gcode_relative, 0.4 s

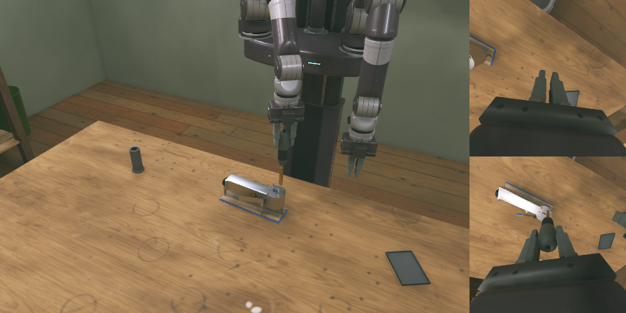R 438 91 274, 0 0 -100, -55 84 0, 34. L 352 290 173, 0 0 -100, -32 95 0, 13. Base. Camera 1332 421 861, -72 -40 -56, -48 88 -1

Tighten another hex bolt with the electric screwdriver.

T1 G91 G1 X3.0 Y-19.6 Z-2.9 A0.0 B0.1 C0.5 S0.0
